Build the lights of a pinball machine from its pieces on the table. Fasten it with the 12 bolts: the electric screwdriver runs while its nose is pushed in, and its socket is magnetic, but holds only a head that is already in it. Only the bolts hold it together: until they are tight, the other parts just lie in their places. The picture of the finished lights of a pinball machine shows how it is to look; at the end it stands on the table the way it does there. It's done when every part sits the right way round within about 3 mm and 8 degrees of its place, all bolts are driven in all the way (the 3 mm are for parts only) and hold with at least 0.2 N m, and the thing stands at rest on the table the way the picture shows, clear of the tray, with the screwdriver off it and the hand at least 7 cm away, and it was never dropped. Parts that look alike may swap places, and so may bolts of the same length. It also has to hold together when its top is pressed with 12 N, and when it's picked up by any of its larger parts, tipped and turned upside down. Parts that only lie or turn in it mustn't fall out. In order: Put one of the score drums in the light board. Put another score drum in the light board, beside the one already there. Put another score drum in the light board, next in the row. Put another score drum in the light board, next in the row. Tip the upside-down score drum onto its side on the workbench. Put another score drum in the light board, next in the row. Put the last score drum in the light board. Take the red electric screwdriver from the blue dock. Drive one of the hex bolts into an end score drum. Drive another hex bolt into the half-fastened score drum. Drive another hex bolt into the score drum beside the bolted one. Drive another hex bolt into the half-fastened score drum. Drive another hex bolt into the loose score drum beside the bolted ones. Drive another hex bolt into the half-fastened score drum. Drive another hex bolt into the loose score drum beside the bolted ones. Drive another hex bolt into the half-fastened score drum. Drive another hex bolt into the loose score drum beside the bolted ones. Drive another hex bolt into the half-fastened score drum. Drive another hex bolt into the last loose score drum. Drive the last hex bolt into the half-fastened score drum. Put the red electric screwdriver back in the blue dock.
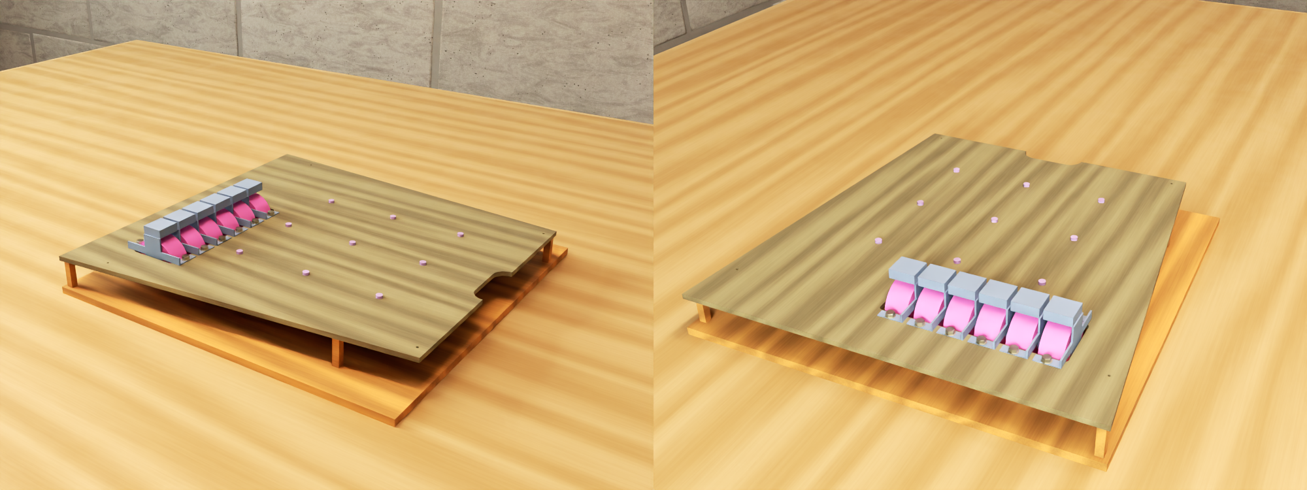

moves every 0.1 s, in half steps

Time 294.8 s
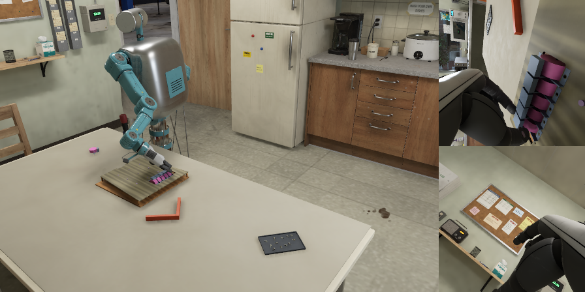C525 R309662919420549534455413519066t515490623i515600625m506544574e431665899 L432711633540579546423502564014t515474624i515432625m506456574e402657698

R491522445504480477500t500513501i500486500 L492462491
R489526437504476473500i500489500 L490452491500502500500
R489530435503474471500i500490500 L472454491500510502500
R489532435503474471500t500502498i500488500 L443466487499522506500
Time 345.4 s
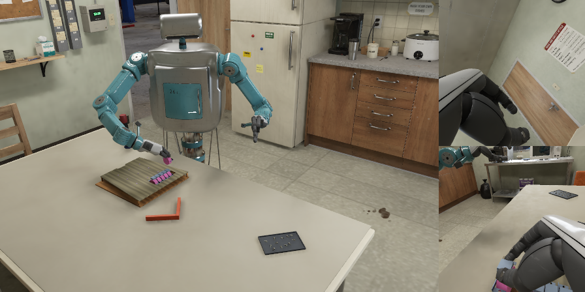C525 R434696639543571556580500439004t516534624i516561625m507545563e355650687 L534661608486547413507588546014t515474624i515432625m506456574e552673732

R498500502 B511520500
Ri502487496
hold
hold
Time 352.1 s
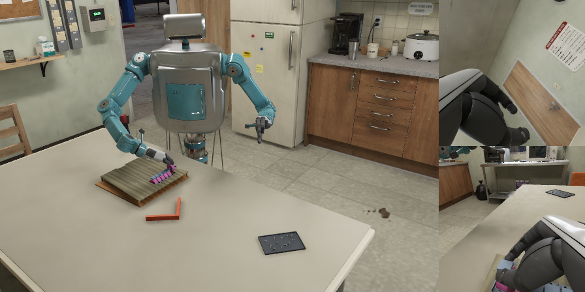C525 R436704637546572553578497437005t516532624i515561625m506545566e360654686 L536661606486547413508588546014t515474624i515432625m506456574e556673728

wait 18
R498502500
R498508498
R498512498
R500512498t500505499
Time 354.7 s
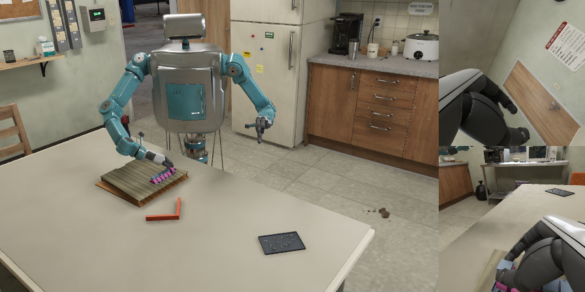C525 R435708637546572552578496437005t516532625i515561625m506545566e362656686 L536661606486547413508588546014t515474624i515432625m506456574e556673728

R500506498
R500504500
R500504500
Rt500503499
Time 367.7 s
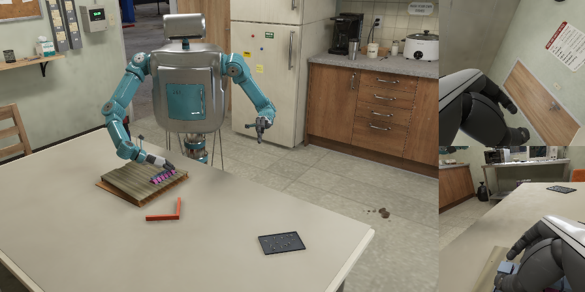C525 R435710637547569555578496438015t515526624i515568625m506544574e365657686 L536661606486547413508588546014t515474624i515432625m507456574e556673728

R493480493
R490466490
R490460490t500498500i500502500
R481454485497502505500t500496500i500504500
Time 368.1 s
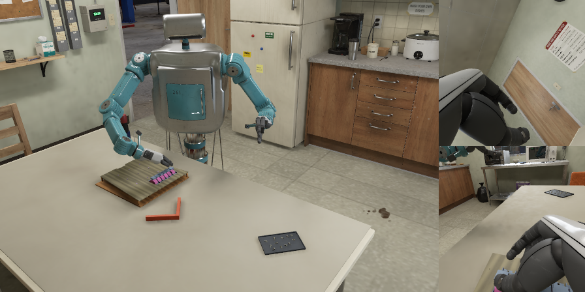C525 R433703635547570554578496438016t515525624i515569625m506544574e362655685 L536661606486547413508588546014t515474624i515432625m507456574e556673728

R465452475490502512500
R448456468485504517500
R435464464481506521500
R438472468481506521500
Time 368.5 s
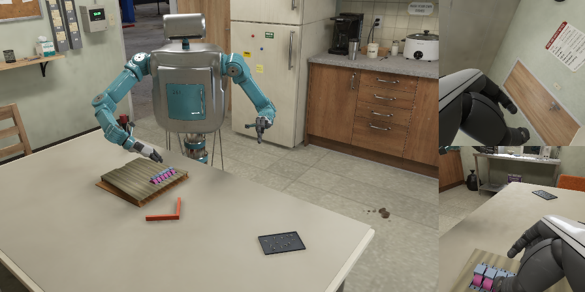C525 R421694627538582544576499435020t515522624i515572625m506544574e355647684 L536661606486547413508588546014t515474624i515432625m507456574e556673728

R451478474483504517500
R469486483490502510500e482476499
R486492490495500505500
hold
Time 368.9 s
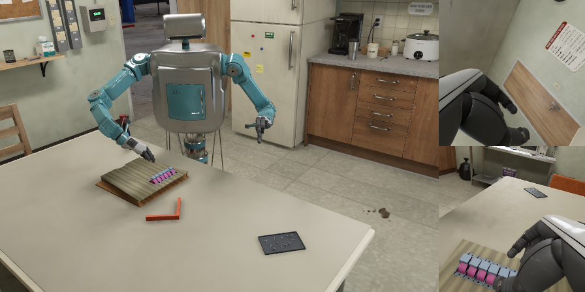C525 R415692624533587537575500434020t515522624i515572625m506544574e350642685 L536661606486547413508588546014t515474624i515432625m507456574e556673728

hold
hold
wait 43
R513508504
R530516507
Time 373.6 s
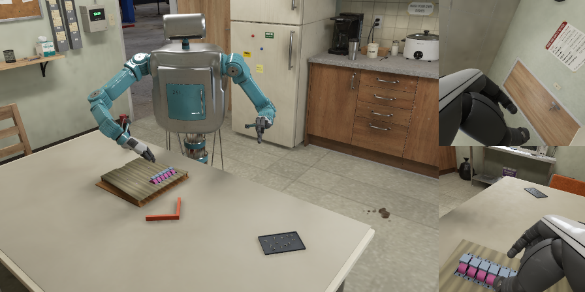C525 R417693624533587537575500434020t515522624i515572625m506544574e351643685 L536661606486547413508588546014t515474624i515432625m507456574e556673728

R551530514502500500500
R566542517
R559548523
R538544522
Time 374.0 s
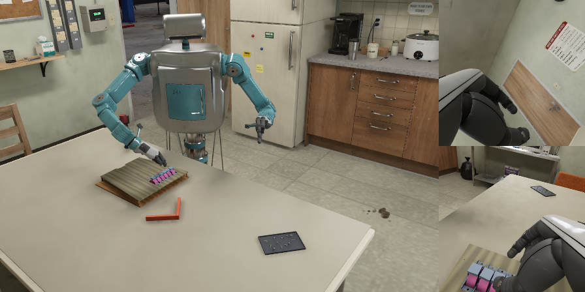C525 R428701628533586538575501434020t515522624i515572625m506544574e356648684 L537661606486547413508588546014t515474624i515432625m507456574e556673728

R519532515
R507514507
hold
hold
hold
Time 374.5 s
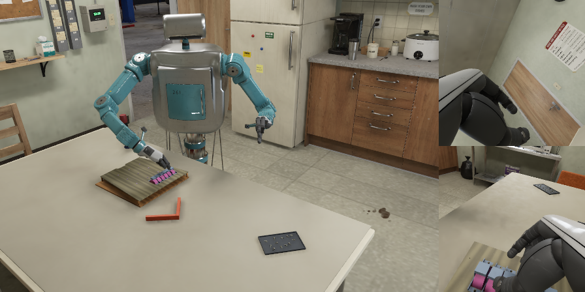C525 R431705630533586538575500434020t515522624i515572625m506544574e357650685 L536661606486547413508588546014t515474624i515432625m507456574e556673728

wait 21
R500502500
R503512504
R503522508
R506526509
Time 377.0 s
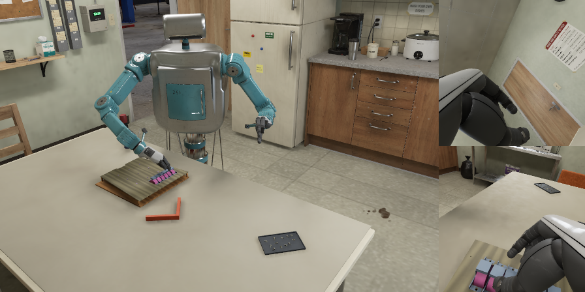C525 R431707631533586538575500434020t515522624i515572625m506544574e357651685 L536661606486547413508588546014t515474624i515432625m507456574e556673728

R508524509
R506520509
R503514506500502500500
R502506502
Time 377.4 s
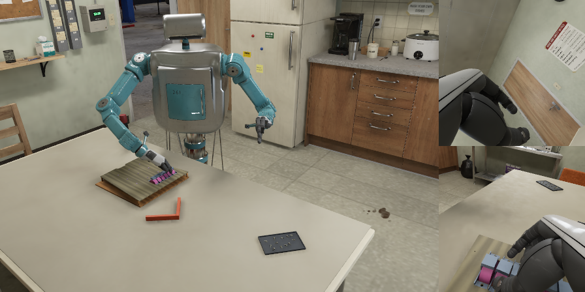C525 R432711632533586538575500434020t515522624i515572625m506544574e358653686 L536661606486547413508588546014t515474624i515432625m507456574e556673728

hold
hold
Rt500501500i500499500
Rt500504500i500496500
hold
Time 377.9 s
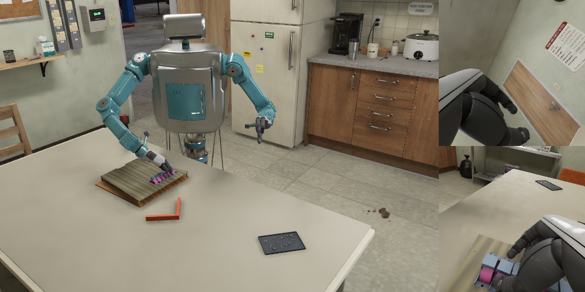C525 R433711632533586538575500433017t515524624i515570625m506544574e358653686 L536661606486547413508588546014t515474624i515432625m507456574e556673728

Ri500496500
Rt500503500i500496500
Ri500496500
Rt500503500i500496500
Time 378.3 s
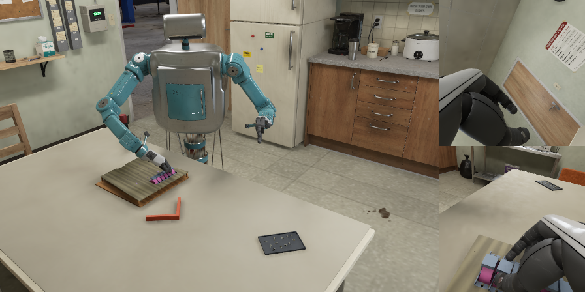C525 R433711632533586538575500433012t515527624i515565625m506544574e358653686 L536661606486547413508588546014t515474624i515432625m507456574e556673728

Ri500496500
Rt500503500i500496500
Ri500496500
Rt500503500i501496500
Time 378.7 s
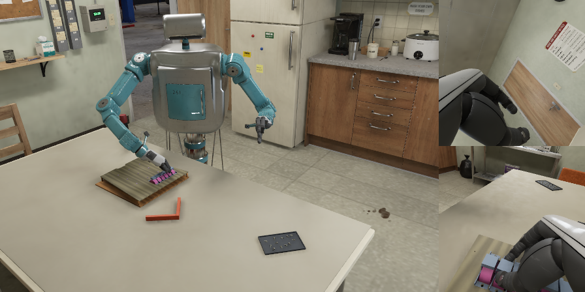C525 R433711632533586538575500433007t515530624i515561625m506544574e358653686 L536661606486547413508588546014t515474624i515432625m507456574e556673728

Rt500503500i501496500
Rt500501500i500498499
Rt500504499i500495498m500500498
Rt500504499m500500497
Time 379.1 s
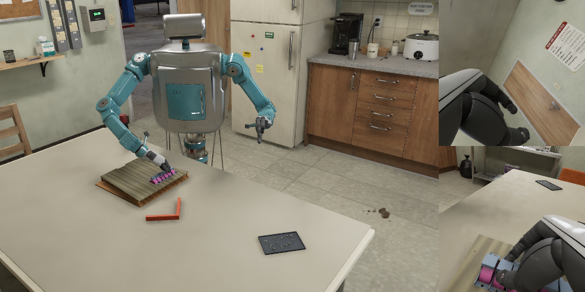C525 R433711632533586538575500433004t515532624i516557625m506544573e358653686 L536661606486547413508588546014t515474624i515432625m507456574e556673728

Rm500500497
Rm500500497
Rm500500497
Rm500500497
Rm500500497
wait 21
Rt501504499
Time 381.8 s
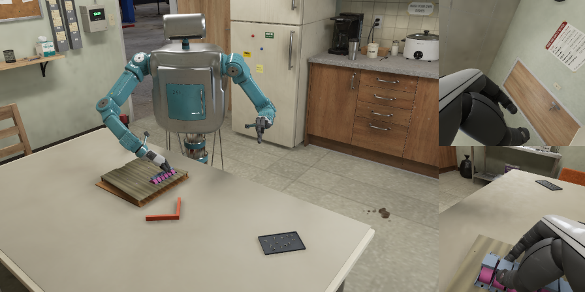C525 R433711632533586538575500433003t515532624i516557624m506544567e358653686 L536661606486547413508588546014t515474624i515432625m507456574e556673728

hold
hold
hold
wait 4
R500500500500496500500
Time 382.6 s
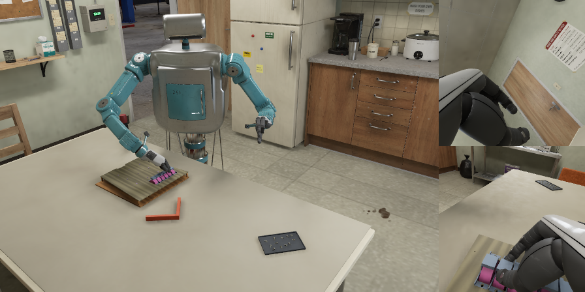C525 R433711632533586538575500433003t516532624i516557624m506544567e358653686 L536661606486547413508588546014t515474624i515432625m507456574e556673728

R500500500500490500500t500504499
R502500500500488500500
hold
R500502500
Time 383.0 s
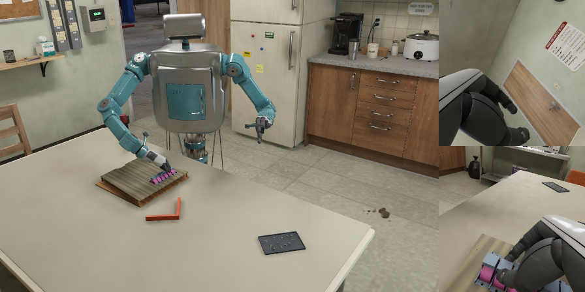C525 R433712632531586540579500438002t516533624i516557624m506544567e360653685 L536661606486547413508588546014t515474624i515432625m507456574e556673728

Rt500502500
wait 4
Ri500497500
hold
Rt500503499
Rt500504499i501496499
hold
hold
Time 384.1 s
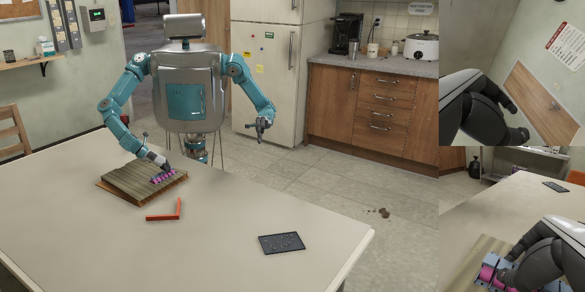C525 R433712632531586540579500438001t516534624i516556625m506544567e360653685 L536661606486547413508588546014t515474624i515432625m507456574e556673728

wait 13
Ri500496499
hold
hold
Rt501503499
hold
Rt500502499i500497499
Rt500501500i500499500
Rt500499500i500501500
Rt500499500i500502500
Rt500498500i500503500
Rt500497500i500503500
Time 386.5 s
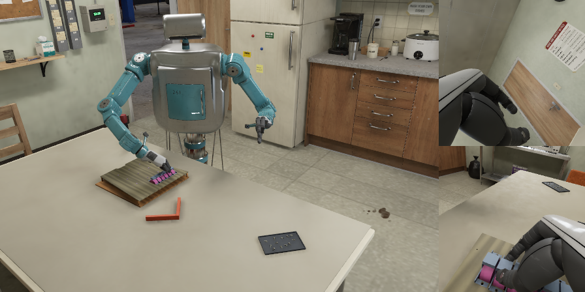C525 R433712632531586540579500438004t516532624i516558625m506544567e360654685 L536661606486547413508588546014t515474624i515432625m507456574e556673728

Rt500493500i499509500m500500502
Rm500501503
Rt499497500i499507500m500501504
Rm500500502
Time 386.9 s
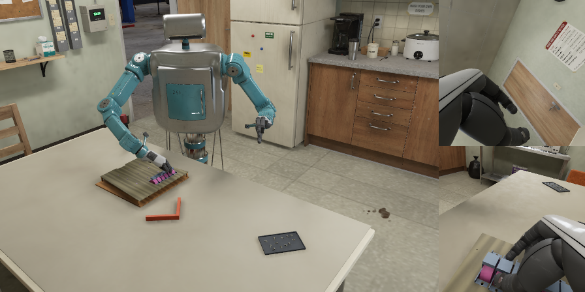C525 R433712632531586540579500438014t515526624i515566625m506545569e360654685 L536661606486547413508588546014t515474624i515432625m507456574e556673728

Rm500500502
Rm500500502
Rm500500502
Rt500499500m500500502
hold
Rm500499501
Rm500499501
hold
Rm500500501
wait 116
R498490498
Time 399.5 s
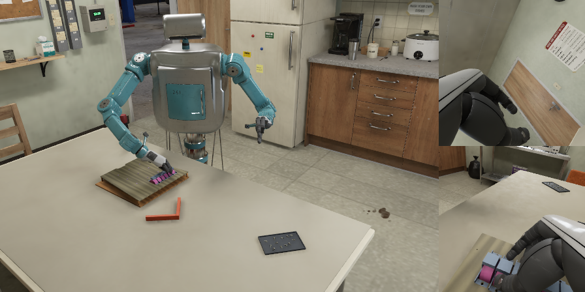C525 R433712632531586540579500438015t515526624i515568625m506544574e360654685 L536661606486547413508588546014t515474624i515432625m507456574e556673728

R495474495
R493460493e486476492
R495452493
R500442502505502495500
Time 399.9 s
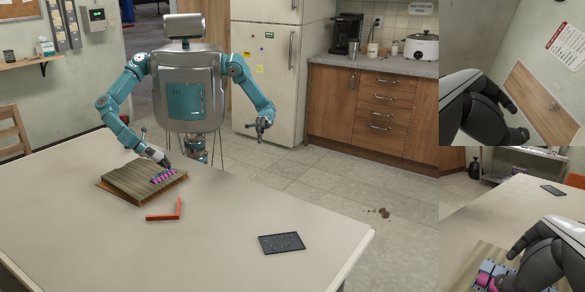C525 R432704631531586540579500438015t515526624i515568625m506544574e358649684 L536661606486547413508588546014t515474624i515432625m507456574e556673728

R507430517516506487500
R511424531523508480500
R514428536526510475500
R517432540528510475500e473496519
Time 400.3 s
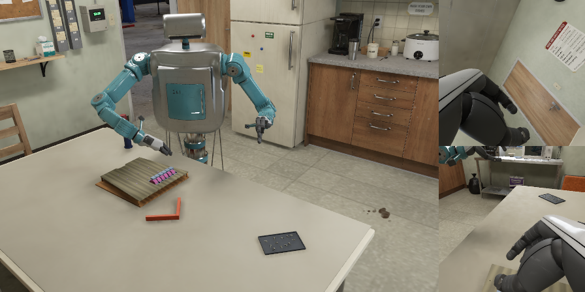C525 R434688637544575549575499434015t515526624i515568625m506544574e353647686 L536661606486547413508588546014t515474624i515432625m507456574e556673729

R517434540528510475500
R515434540528510475500
R513436540528510475500
R513436540528510475500
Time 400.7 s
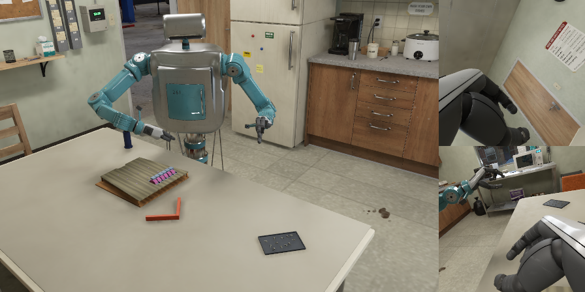C525 R438673646560555558570500428015t515526624i515568625m506544574e347647691 L536661606486547413508588546014t515474624i515432625m507456574e556673728

R513436540528510475500
R513434542528510475500
R514436546528510475500
R516436544528512475500e477500530
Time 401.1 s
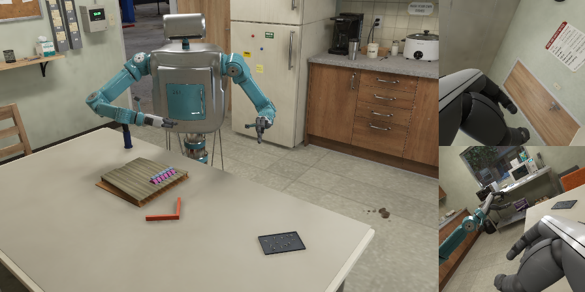C525 R442658655573530562564503423015t515526624i515568625m506544574e343649698 L536661606486547413508588546014t515474624i515432625m507456574e556673728

R515438542528512475500
R515442540524510476500
R514448536523508478500
R512464524516506485500
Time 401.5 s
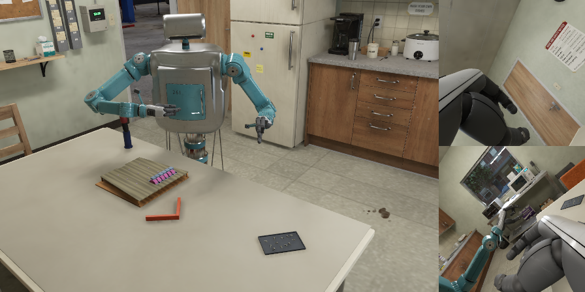C525 R445645664581506559559507419015t515526624i515568625m506544574e339649704 L536661606486547413508588546014t515474624i515432625m507456574e556673728

R506484511507502493500
hold
hold
hold
hold
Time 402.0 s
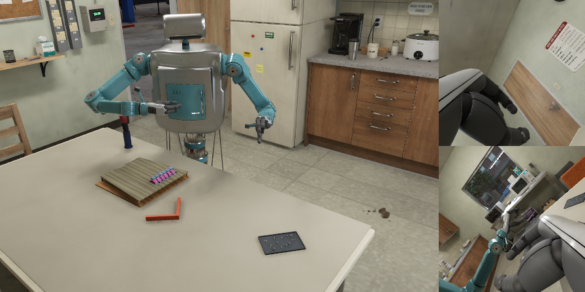C525 R446643665581501558558508419015t515526624i515568625m506544574e339650705 L536661606486547413508588546014t515474624i515432625m507456574e556673728

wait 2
Rt500497501i500505501m500500503
Rt500486502i500515502m499502518
Rt500474502i502525502m498522541
Rt501471499i505530498m497547546
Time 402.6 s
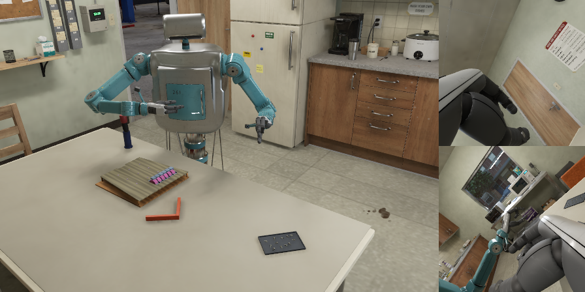C525 R446643665581501558558508419049t515507627i516589628m505553606e339650704 L536661606486547413508588546014t515474624i515432625m507456574e556673728

Rt501475497i503521497m499559531
Ri504512497m500538510
Rm501522500
Rm500508499
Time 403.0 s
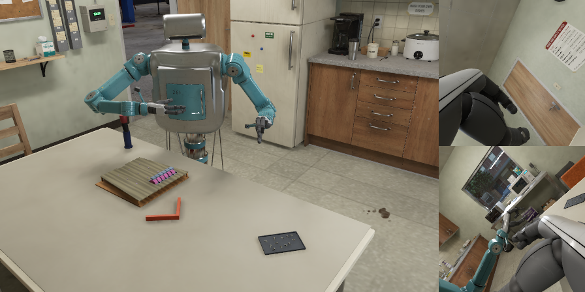C525 R446643665581501558558508419096t516488623i520605624m504604626e339650704 L536661606486547413508588546014t515474624i515432625m507456574e556673728

hold
hold
hold
B498495495
B493483483
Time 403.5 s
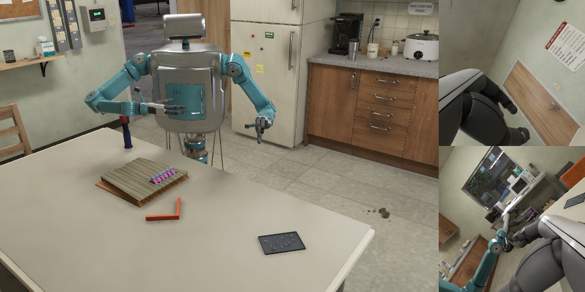C525 R445643665581501558558508419096t516488623i521606624m504606625e338650705 L536661606485547413508588546014t515474624i515432625m507456574e556673728

B486470468
R492498503500500500500 B481458456
B477452449
B477450447
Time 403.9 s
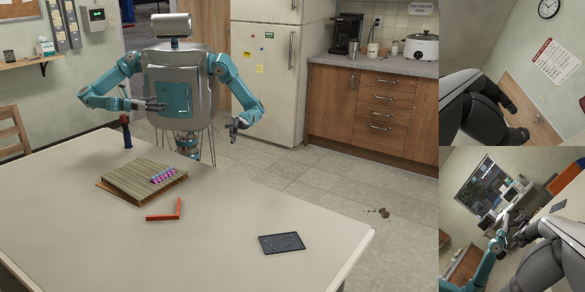C525 R420643678588502548547508412096t516488623i521606624m504606625e319649731 L502661608475547415514588545014t515474624i515432625m507456574e538673727

R500500502 B478454451
B482462459
B488474472
B495488487
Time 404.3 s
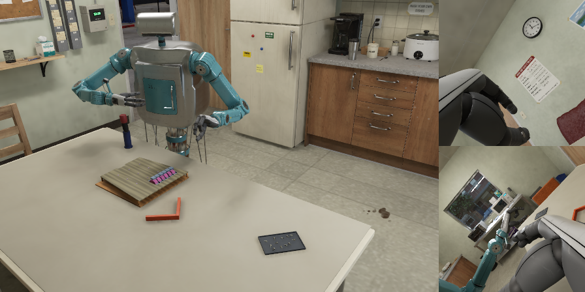C525 R396642695593501536536508407096t516488623i521606624m504606625e303649760 L469660615465547419519588543014t515474624i515432625m507456574e520673728

B499493491
B498483482
B495467467
B492454454
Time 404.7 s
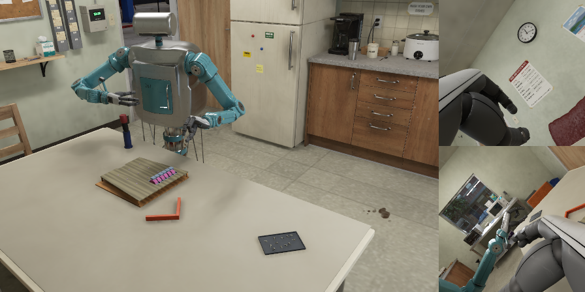C525 R387643700595502531530508405096t516488623i521606624m504606625e296649771 L454661616459547422521588542014t515474624i515432625m507456574e511673727

B490447447
B490446447
B491451451
B493460461
